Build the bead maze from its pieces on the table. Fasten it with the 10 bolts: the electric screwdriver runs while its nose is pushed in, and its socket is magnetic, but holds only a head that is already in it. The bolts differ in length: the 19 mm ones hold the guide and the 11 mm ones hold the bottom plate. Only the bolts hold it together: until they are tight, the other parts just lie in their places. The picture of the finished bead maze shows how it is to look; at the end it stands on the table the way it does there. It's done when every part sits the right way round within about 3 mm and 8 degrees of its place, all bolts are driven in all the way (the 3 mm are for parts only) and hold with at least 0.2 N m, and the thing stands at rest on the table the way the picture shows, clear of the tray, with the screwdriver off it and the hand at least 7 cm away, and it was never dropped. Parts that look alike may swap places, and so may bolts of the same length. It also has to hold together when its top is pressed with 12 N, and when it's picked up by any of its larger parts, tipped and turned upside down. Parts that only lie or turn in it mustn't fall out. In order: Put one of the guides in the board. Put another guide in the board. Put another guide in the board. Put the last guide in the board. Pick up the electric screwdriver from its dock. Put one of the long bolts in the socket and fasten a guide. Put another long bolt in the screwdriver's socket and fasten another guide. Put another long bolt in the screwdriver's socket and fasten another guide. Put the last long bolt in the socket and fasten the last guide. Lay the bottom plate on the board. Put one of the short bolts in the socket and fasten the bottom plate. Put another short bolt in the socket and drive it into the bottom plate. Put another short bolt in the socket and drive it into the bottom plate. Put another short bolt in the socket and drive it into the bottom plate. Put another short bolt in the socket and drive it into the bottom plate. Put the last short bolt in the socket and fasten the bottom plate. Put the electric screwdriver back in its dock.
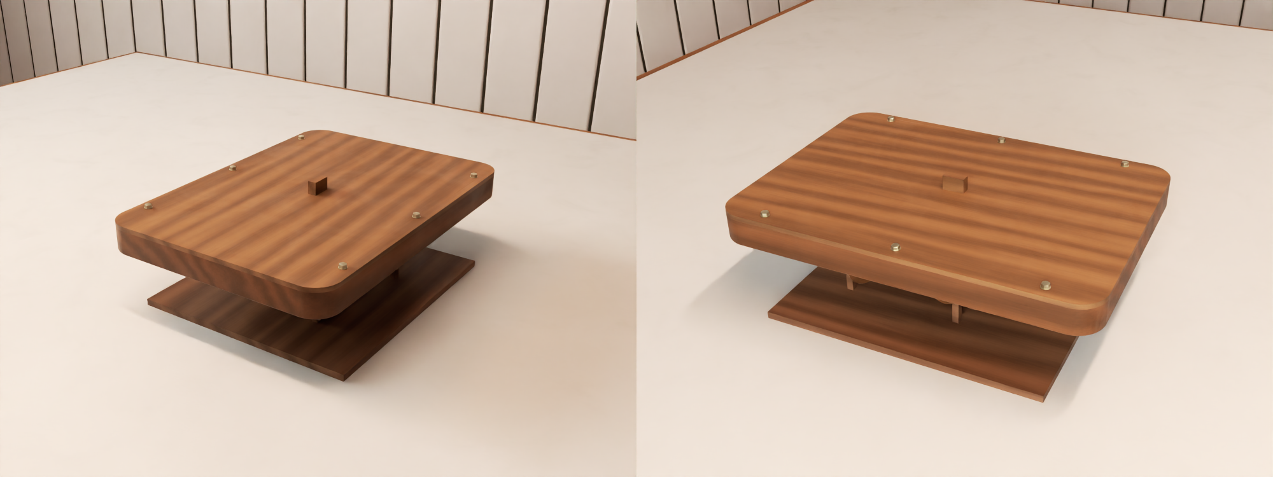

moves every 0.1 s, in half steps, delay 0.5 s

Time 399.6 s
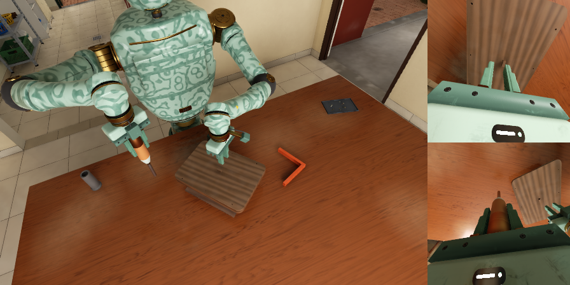C549 R437636362501600499568500573034e369587379 L497677379501600500447500415023e541640436

B499542502
B500532501
B500520501
hold
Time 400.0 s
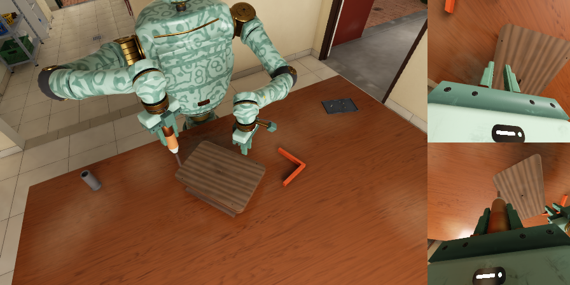C549 R460635371501600499567500574034e392587388 L519677388500600500448500415023e563640446

hold
hold
hold
hold
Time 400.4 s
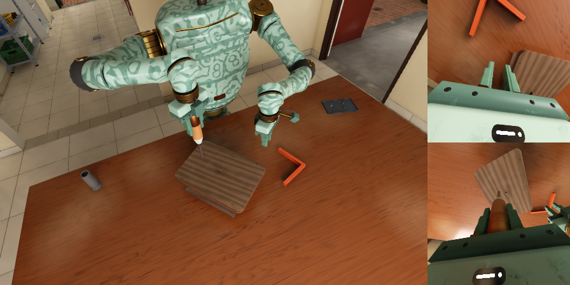C549 R476635377500600499567501574034e405587393 L535677395500600499448500414023e576640452

hold
hold
hold
hold
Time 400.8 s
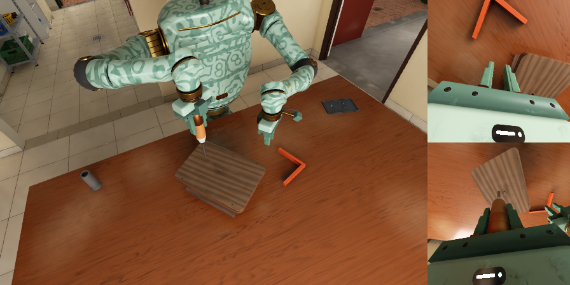C549 R476635377501600499567500574034e406587393 L535677395500600500448500414023e576640452

hold
hold
hold
hold
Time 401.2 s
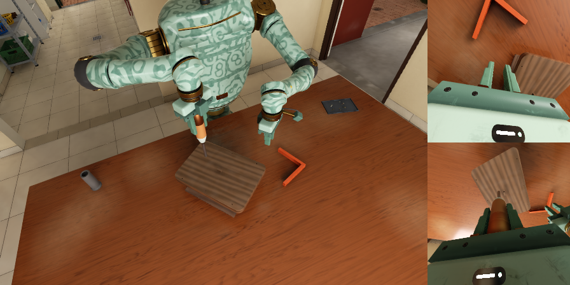C549 R476635377501600499567500574034e406587393 L536677395500600500448500414023e576640452

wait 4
R504498504500502498500 L504498504500498500497
R516500518505508494500 L519498514500488500500
R535502531509514489500 L538500527500476500497
R556506549512522481500 L560500544500462500500
R571510561516528475500 L573500557500452500497
R580510571521532472500 L578502565500444500500e576494567
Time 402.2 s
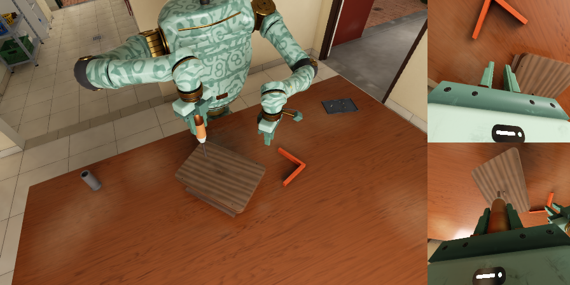C549 R476635378501600499567500574034e406587393 L536677395500600500448500414022e576640452

R582510574521532472500 L578504567502442500497
R572508567518532474500 L580506569502442502500
R563504558516528475500 L586504572502440500500
R546502542512520483500 L586502570502440500500e556484589
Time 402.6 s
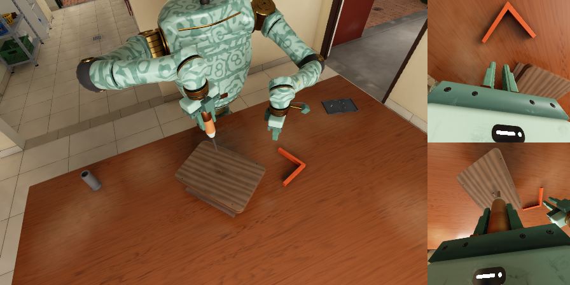C549 R487637387514599507577485562034e408589392 L547677404501600499472499404014e588638461

R534502529507512491500 L586502568502442500500
R522500520505504494500 L589504564502440500500
R515498513 L587506564502440500500
R505498509 L582506566500442500500
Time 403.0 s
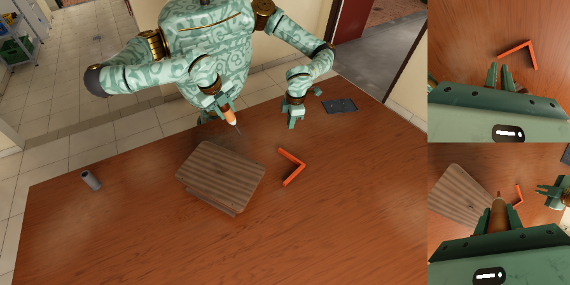C549 R503639400534593514583463541034e411593390 L564678418501600499514499401011e603636478

L582508568500442500500
L582508568500442500500
L582508566502442500500
R500498500 L584508566502442500500
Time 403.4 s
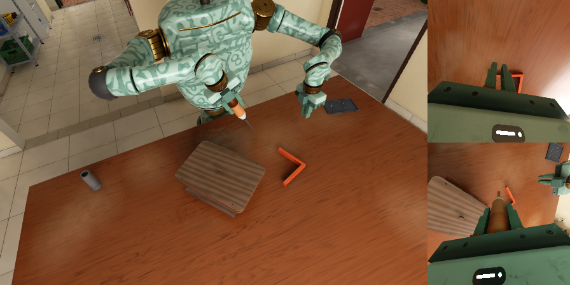C549 R508640405539591516583458536034e414594390 L582679431500600500554500416011e612631497

L584508566500442500500
L585506562500442500500
L585504562500440500500
L582506566500442500500
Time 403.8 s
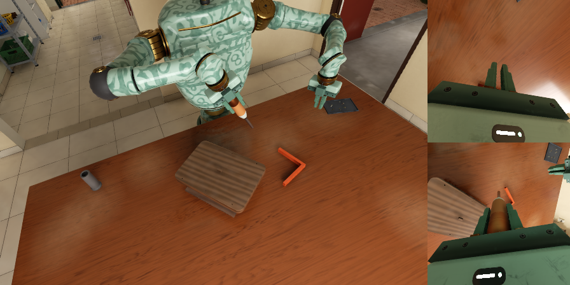C549 R509640405539591516583458536034e414594390 L596680444500600500581500441011e615626512

L584506570500442498500
L580508565500444498500
L575508555500450500500
L558508543500460500500
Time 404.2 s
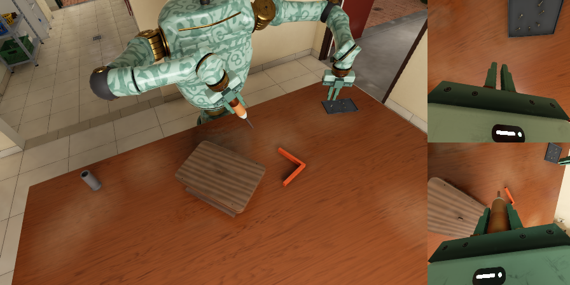C549 R509640405539591516583458536034e415594390 L616682458500600500599500485011e615614530

L539506532500472500500
L518504518500484500500
L505500507
hold
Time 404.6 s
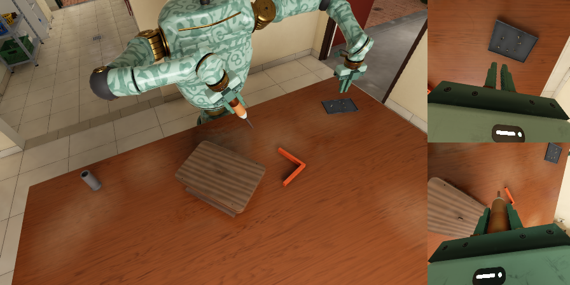C549 R509640405539591516583458536034e415594390 L631684470500600500598500521011e614607537

hold
hold
hold
hold
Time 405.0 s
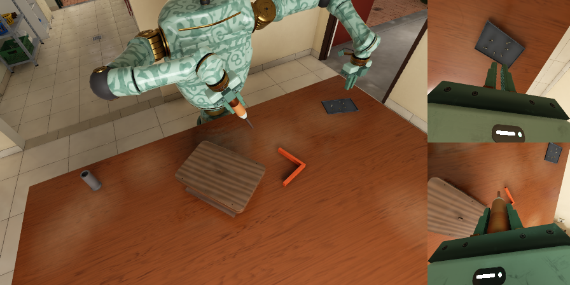C549 R509640405539591516583458536034e415594390 L638685476499600500592500538011e613605539

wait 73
L498498502500502500503
L496500502500510500500
L492500503500520500497
L486502505500532500500
L481506506500544498500
L475520506500560498500
L471534505500570500500
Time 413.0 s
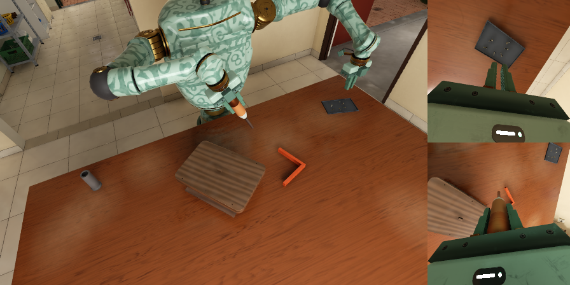C549 R509640405539591516583458536034e415594390 L638685476500600500593500537014e613605539

L469548505500576500500
L471552505500574500503
L474550504500566500500
L478544502500554500497
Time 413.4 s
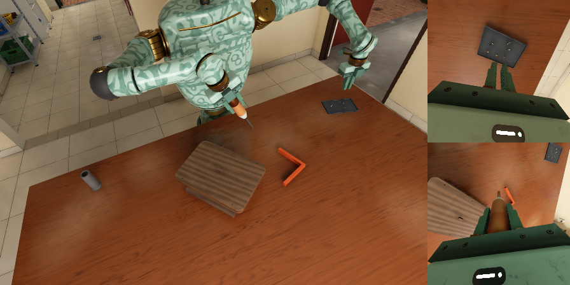C549 R509640405539591516583458536034e415594390 L636686476500600500599500516011e613604540

L486540501500534500500
L490542501500516500500
L496540502500504500500
L498536502
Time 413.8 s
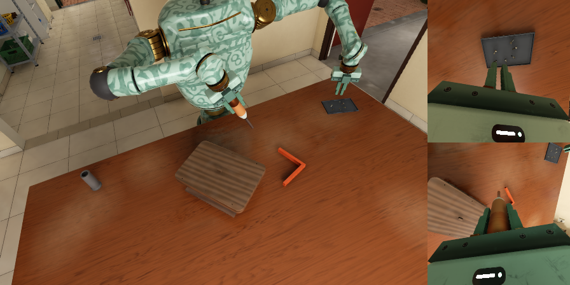C549 R509640405539591516583458536034e415594390 L629696477500600500591500459014e613607539

L500520500
L498506500498500500503
hold
L500498502500500500497
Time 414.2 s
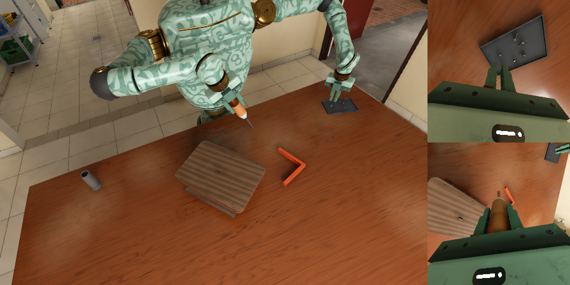C549 R509640405539591516583458536034e415594390 L626705478500600501580500441011e614611536

hold
L500500500500500500497
hold
hold
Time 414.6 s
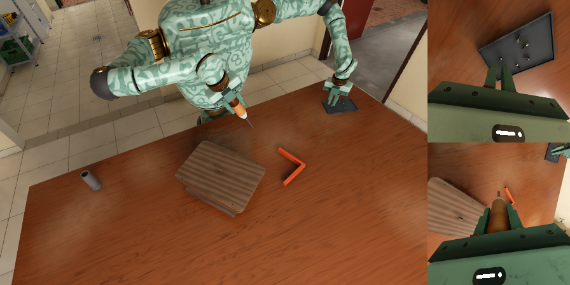C549 R509640405539591516583458536034e415594390 L626709478500600500580500440014e614613536

hold
hold
hold
hold
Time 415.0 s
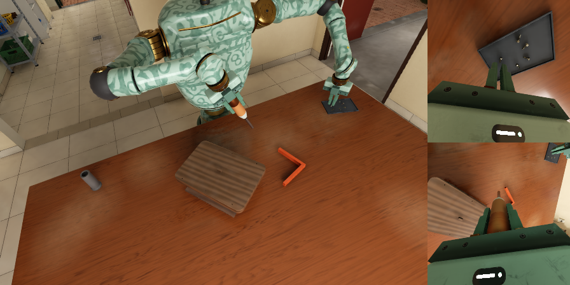C549 R509640405539591516583458536034e415594390 L626709478500600500580500440008e614613536

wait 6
L500506502
L502514502500498500500
L502516502500496500500
L502512502
L500510502
L498510502
L498510500
L500508500
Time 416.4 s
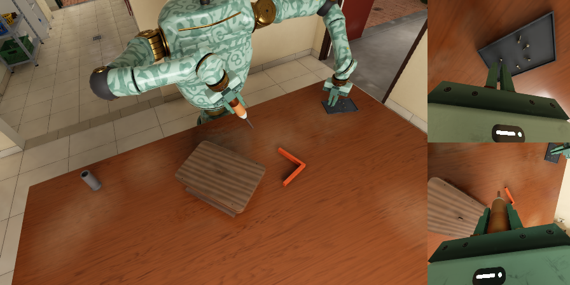C549 R509640405539591516583458536034e415594390 L627711478500600500581500441008e614614535

hold
hold
hold
hold
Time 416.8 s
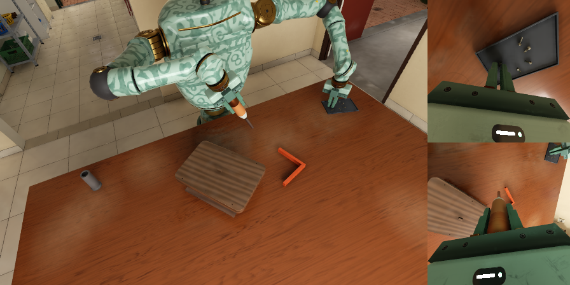C549 R509640405539591516583458536034e415594390 L627713478500600500581500442008e614615535

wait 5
L500500502500500500497
hold
hold
hold
L498496500500500500497
L498480500
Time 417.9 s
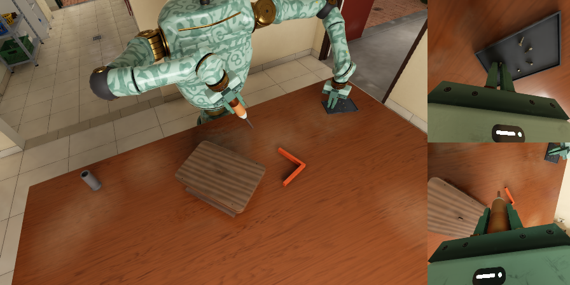C549 R509640405539591516583458536034e415594390 L627714478500600500581500442008e614616534

L496462496
L489448491500496500507
L473450484500484504500
L450458471499460510500
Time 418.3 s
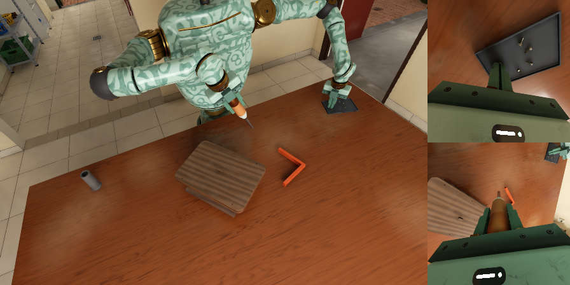C549 R509640405539591516583458536034e415594390 L627714478500600500581500442002e614616535

L431470460501440516500
L418476448500428520500
L411476442500422520500
L407474441502420522500
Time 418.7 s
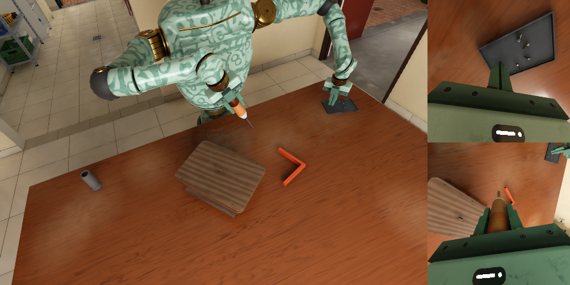C549 R509640405539591516583458536034e415594390 L625706476500600500583500444003e614611536

L407472443506422525500
L407470443509424529500
L405468441511424533500
L401468439511424535500e501522464
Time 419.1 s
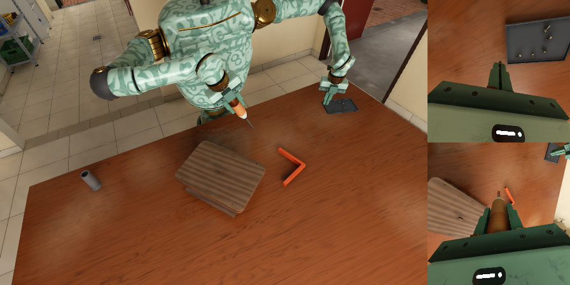C549 R509640405539591516583458536034e415594390 L613701469491600498597508477003e614613535

L401470439513424535500
L401472441519426538500
L405478443524428540500
L407480441528432543500
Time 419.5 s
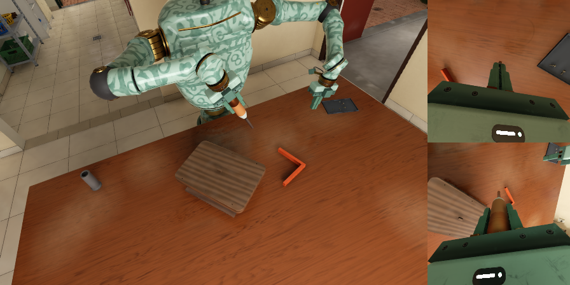C549 R509640405539591516583458536034e415594390 L594695456477597493591524533003e615619529

L403480437528434545500
L405482437524438542500
L407484437522446542500
L407486441518460544500
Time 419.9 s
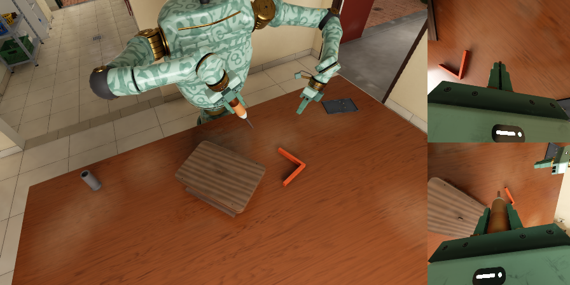C549 R509640405539591516583458536034e415594390 L573689443459590485552537577003e615625520

L407486443516470544500
L409490446514474541500
L416494450511478537500
L435498460507482529500
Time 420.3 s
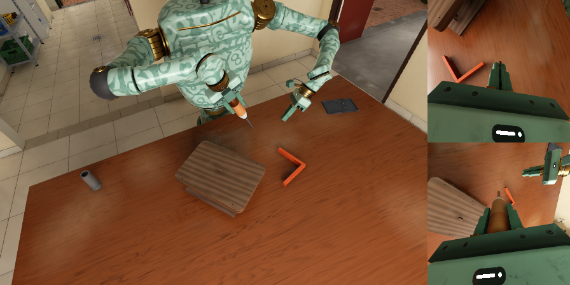C549 R509640405539591516583458536034e415594390 L551685429439576477494525597003e611635507

L460498472504488520500
L481500486
hold
hold
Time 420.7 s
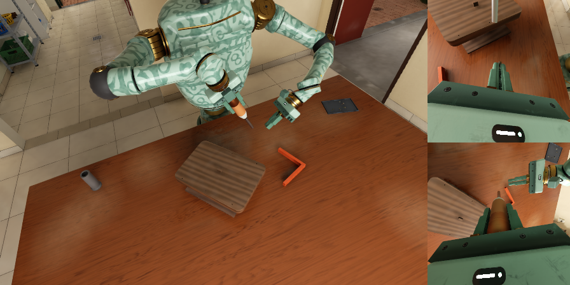C549 R509640405539591516583458536034e415594390 L532682417424558471469507595003e605645497

hold
hold
hold
hold
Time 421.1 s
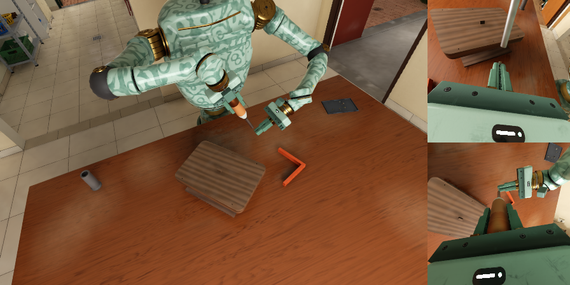C549 R509640405539591516583458536034e415594390 L524682411420550467462500592003e602649494

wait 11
L498494500
L494482497
L490476497
L490476497
L492480497
L494486497
L494488497
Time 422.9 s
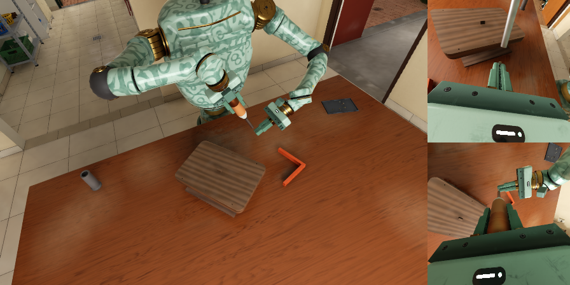C549 R509640405539591516583458536034e415594390 L524681411420550467462501592003e602648494

L496488498
L496492500
L496496502
hold
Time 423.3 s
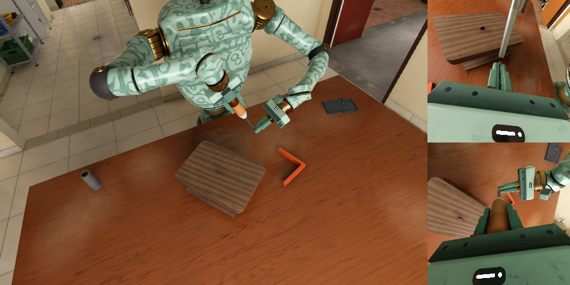C549 R509640405539591516583458536034e415594390 L523677410420550467462501592003e603647492

L500498500
L502496498
L502496500
hold
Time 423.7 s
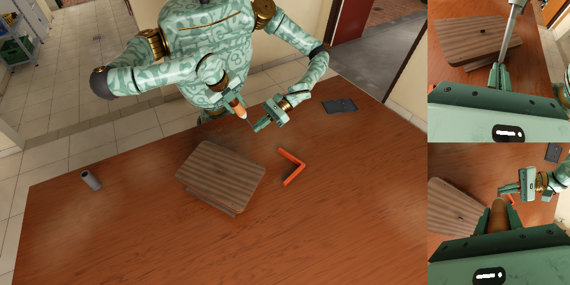C549 R509640405539591516583458536034e415594390 L522675410420550467462501593003e603646491

L498500504
L496498502
hold
L496494500
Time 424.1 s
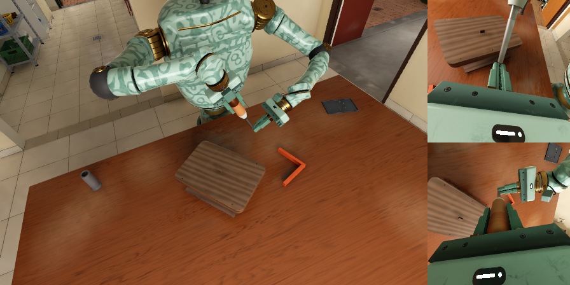C549 R509640405539591516583458536034e415594390 L522675410420550467462501593003e603646491

L496490500
L496486500
L494486499
hold
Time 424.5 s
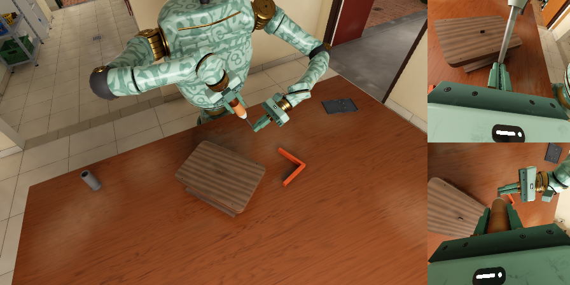C549 R509640405539591516584458536034e415594390 L522675410420550467462501592003e603646491

L496490498
hold
hold
L498496500
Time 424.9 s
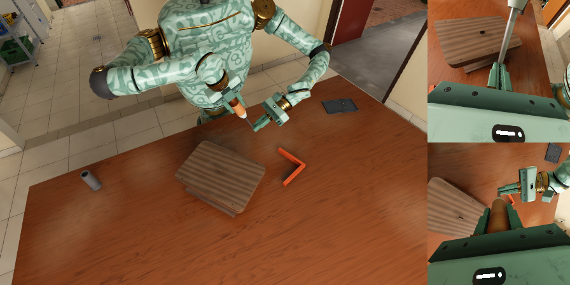C549 R508640405539591516583458536034e414594390 L522674410420550467462501592003e603645490

L500498502
L500500502
L500502502
L500502500
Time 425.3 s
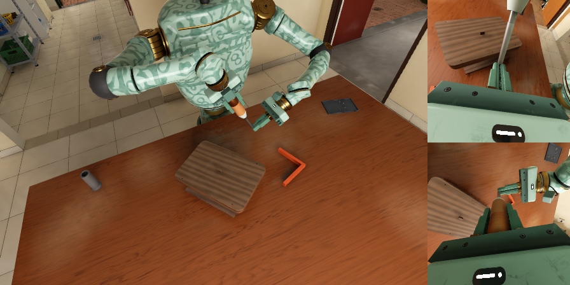C549 R508640405539591516583458536034e414593390 L521673409420550467462501593002e603645490

hold
hold
L500498502
hold
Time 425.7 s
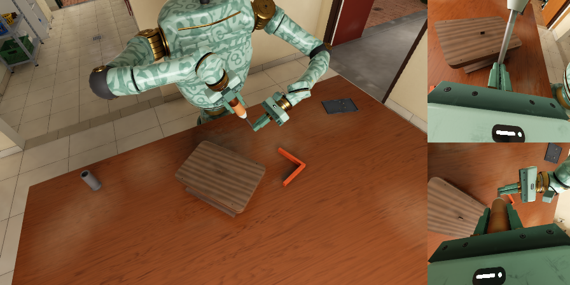C549 R508640405539591516583458536034e414594390 L522674410420550467462501592002e603645490

hold
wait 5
L500500500500500500515
L500500500500500500508
hold
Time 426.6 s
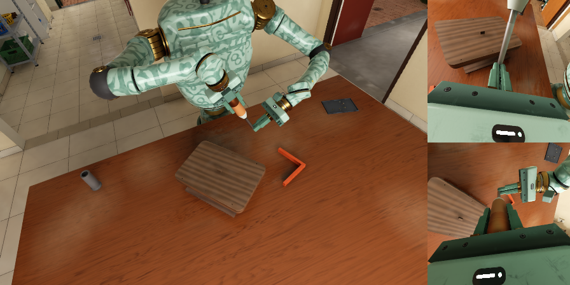C549 R509640405539591516583458536034e415594390 L522674410420550467462501592002e603646491

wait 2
L506496505
L515490509
R497496486498500502500 L521484512
R493496465497500506500 L523484510500500500503
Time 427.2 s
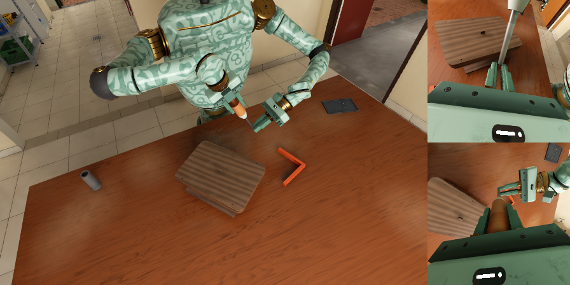C549 R509640405539591516583458536034e415594390 L522674409420550467462501592010e603646491

R487496439495500512500 L529490513496504496503
R483496418493498515500 L536498519491510487497
R482494408490498517500 L551500531484520476500
R484492406490496517500 L569502538479526466497
R483494400490496519500 L582506548476532460500
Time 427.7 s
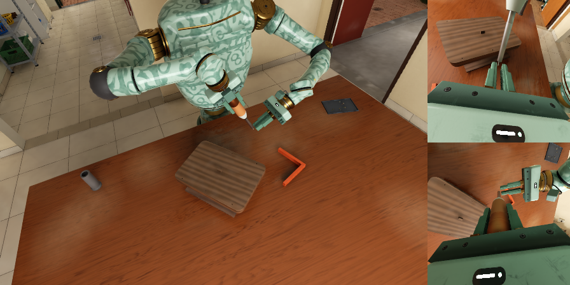C549 R508640403538591515584459536034e415594390 L525672411420550467462501592011e605644493

R481494396490498519500 L588512552474534457500
R480494392488498519500 L590514554472540457500
R481494396488498519500 L582512552472544459500
R481496396488496521500 L578514547467554461500
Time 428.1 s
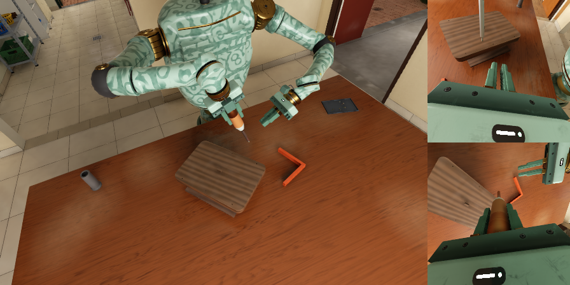C549 R505640386527596511587471539034e419591389 L534672416423557470472512595007e609638499

R483500398488496523500 L576516545465566463500
R488510415490498517500 L574518545463576463500
R492524437 L574520545463580463500
R495528463 L574522543463578463500
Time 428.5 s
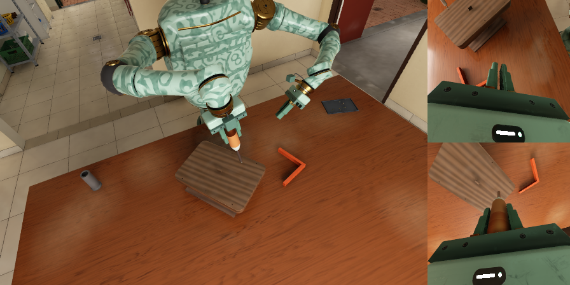C549 R502639367515599506589484542034e426590389 L550674425434571474498533594007e613632507

R496522482 L577522541461578460500
R499514492 L577522541465582465500
R498512500 L578526543471584467500
L578528543476586472500
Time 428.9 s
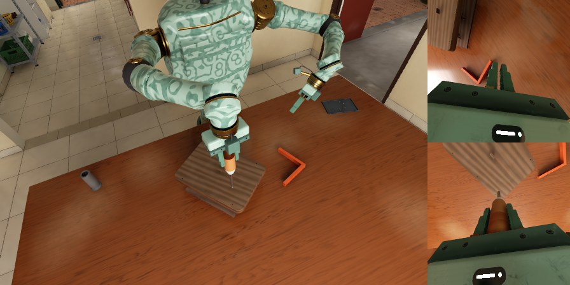C549 R499641345500600500589500545034e444592391 L568677436447583483555549567007e615626517

R498502500 L578528545480590472500
L576526545480592472500
R500496502 L574528543480590472500
L576530545482590474500
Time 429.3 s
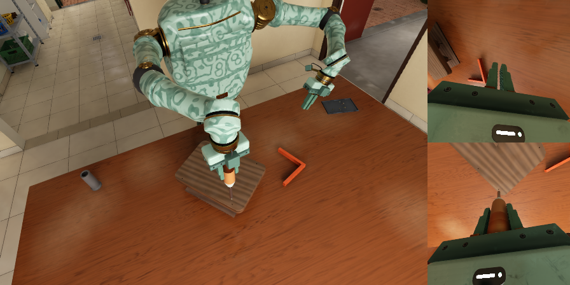C549 R498646340500600499589500545034e446595390 L584682444461591487591540511007e615622524

L578528547484590474500
L578528547488592479500
L578526547491594483500
L574526547495594486500
